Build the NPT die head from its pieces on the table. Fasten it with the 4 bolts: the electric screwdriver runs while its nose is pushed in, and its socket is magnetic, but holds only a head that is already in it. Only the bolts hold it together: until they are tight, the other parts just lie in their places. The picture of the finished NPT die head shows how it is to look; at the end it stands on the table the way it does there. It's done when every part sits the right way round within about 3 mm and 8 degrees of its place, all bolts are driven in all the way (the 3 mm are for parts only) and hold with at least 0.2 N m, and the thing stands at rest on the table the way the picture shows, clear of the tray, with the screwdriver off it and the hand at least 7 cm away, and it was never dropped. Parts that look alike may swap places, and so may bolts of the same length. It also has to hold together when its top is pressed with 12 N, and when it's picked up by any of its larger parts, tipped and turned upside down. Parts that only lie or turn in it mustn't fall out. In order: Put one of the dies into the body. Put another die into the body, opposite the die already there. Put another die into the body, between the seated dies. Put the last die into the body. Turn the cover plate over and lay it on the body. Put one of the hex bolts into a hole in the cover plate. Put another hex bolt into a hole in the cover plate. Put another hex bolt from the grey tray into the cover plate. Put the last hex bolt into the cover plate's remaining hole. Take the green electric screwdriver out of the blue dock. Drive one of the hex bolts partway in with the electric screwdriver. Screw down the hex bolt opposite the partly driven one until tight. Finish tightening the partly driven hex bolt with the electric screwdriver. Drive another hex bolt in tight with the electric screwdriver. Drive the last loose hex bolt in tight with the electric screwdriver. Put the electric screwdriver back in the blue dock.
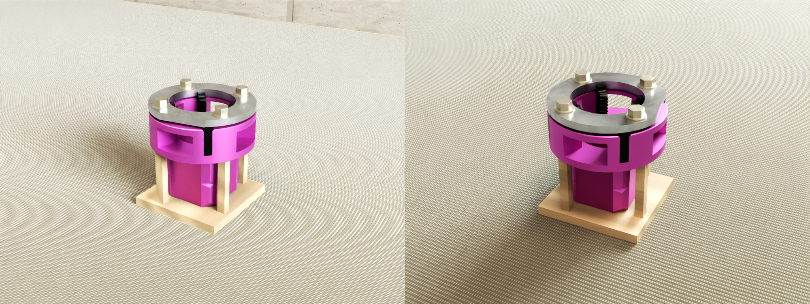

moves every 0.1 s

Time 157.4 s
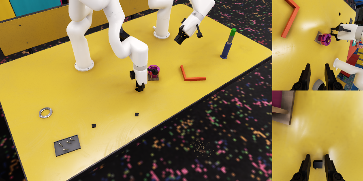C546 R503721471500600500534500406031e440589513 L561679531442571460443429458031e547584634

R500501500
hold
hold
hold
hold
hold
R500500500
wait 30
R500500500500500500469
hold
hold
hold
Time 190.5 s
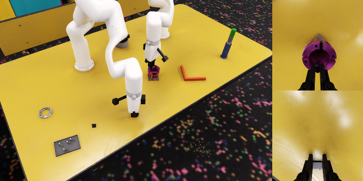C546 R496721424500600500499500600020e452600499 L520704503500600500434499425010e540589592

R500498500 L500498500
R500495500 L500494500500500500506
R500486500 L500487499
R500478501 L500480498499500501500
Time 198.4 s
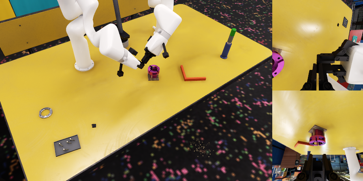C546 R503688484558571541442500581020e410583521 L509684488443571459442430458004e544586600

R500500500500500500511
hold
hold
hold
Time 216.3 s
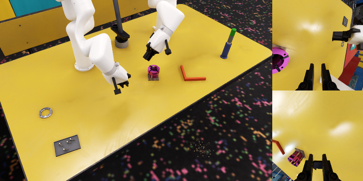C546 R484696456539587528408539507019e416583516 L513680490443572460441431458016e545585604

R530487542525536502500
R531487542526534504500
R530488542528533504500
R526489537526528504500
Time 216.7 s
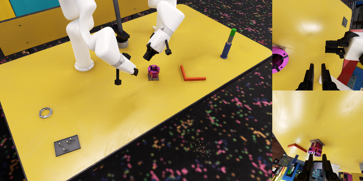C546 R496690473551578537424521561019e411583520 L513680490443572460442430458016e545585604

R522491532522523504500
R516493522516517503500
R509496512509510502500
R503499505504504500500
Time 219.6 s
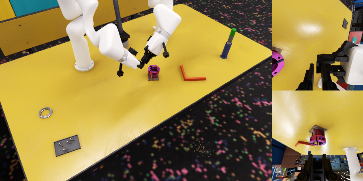C546 R503687484558571541442500582019e409583522 L510683488444571457443430457015e544586601

hold
hold
hold
hold
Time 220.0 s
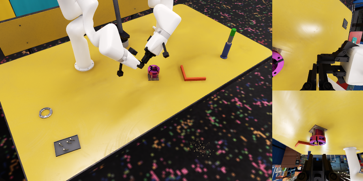C546 R503687484558570541442500582019e409583522 L510684488444571458443430457005e544586600

hold
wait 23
R500500500500500501514
R500500500500500501511
hold
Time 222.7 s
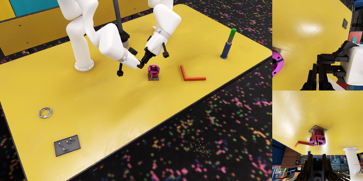C546 R503687484558571541442500582019e409583522 L509683488444571458443430457004e544586600

hold
hold
hold
R500500499
R497498498
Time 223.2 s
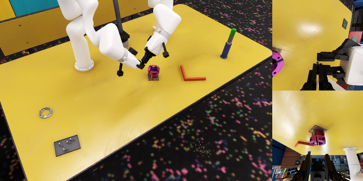C546 R503687484557571541442500582031e409583522 L509683488444571457443430457004e544586601

R492496495500500500540
R485493490500500500540
R480494487500501501540
R475496485501503503540e487501503 L501500501500501499500
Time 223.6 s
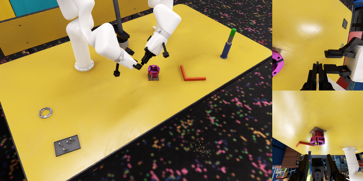C546 R498685480558571540443500582043e406583523 L509683488444571457443430457004e544586601

R471501486502504506540 L503501502499504495500
R464505483502506509500 L507503505497510489500
R458509481502508511500 L511506508496517482500
R453511478502510512500 L515508511496524476500
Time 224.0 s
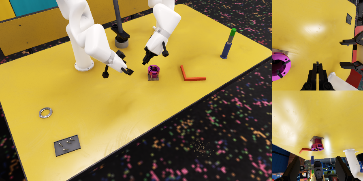C546 R484687473553576537451492587078e402584525 L512685490450578462429438468004e544585602

R452511478502511513500 L517509513496530472500
R450511478501512513500 L519510514497534471500
R451512479501511513500 L519511514499536472500
R452513479501511512500 L520510514502537474500
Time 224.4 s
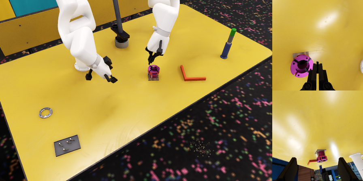C546 R464691464545584531467483593082e400584528 L519689496469592477405471509004e544585602

R452511478501512512500 L519510514505537475500
R452511478500512512500 L518510513507536478500
R452511478500512512500 L516512512507533481500
R450512478500513512500 L513516509507526486500
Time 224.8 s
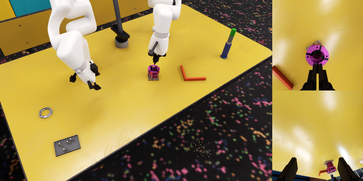C546 R444696455536590525486479597082e402584528 L527693501492600494416497555004e544586599

R450511478499513512500 L507517507505517492500
R451510478498513512500 L503513503503508496500
R451510477498513511500 L501508501
R451511478498513511500
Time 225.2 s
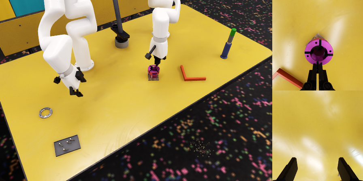C546 R427700448527595518505479598082e404583525 L529698503500600500426500567004e544587595

R452511478498513510500 L500501500500500500500
R452511477497514510500
R453511478497514510500 L499500500
R451511477496514510500
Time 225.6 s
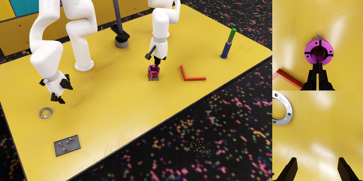C546 R407704439517598512527484595082e408583517 L529699503500600500426500567004e544587595

R452511478496513509500
R452514479495513509500
R455517479495513508500
R462522483496511507500
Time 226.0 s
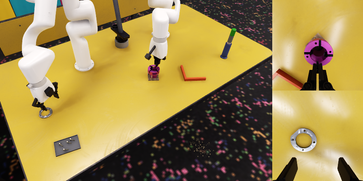C546 R387709430506600504545494589082e411585505 L529699503500600500426500567004e544587595

R473523486497507505500
R486523493498504503500e510511473
R494518496
R500513499
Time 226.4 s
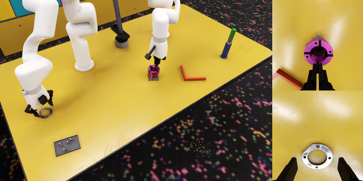C546 R378719425501600501554499584082e414590494 L529699503500600500426500567004e544587595

R499506499
hold
hold
hold
R501500500
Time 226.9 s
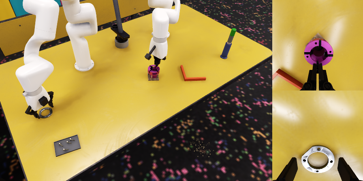C546 R377721425500600500554500584082e414590492 L529699503500600500426500567004e544587595

hold
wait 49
R500501500
R500502500
R500503500 L501501500500500499500
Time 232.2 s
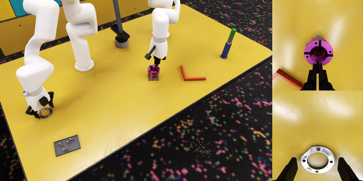C546 R378721425500600500554500584083e415590492 L529699503500600500426500567004e544587595

R500504500 L501502500
R500505500 L500504501
L500505500
L500505500
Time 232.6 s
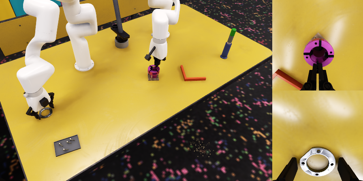C546 R378723425500600500554500584083e415591491 L529701503501600500426500567004e544588594

L500504500
L500503500
L500505500
L500504500
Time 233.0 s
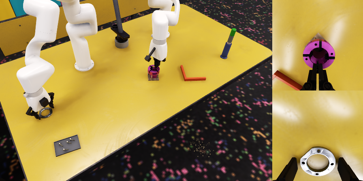C546 R378723425500600500554500584082e415591491 L529702503501600500426500567004e544588594

L500504500
L500504500
L500505500
L500504500
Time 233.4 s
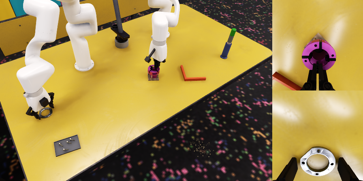C546 R378722425500600500554500584082e415591491 L529704503501600500426500567004e544588593

L500502500
L500502500
hold
L500503500
L500504500
hold
L500500500
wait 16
L500500500500500500514
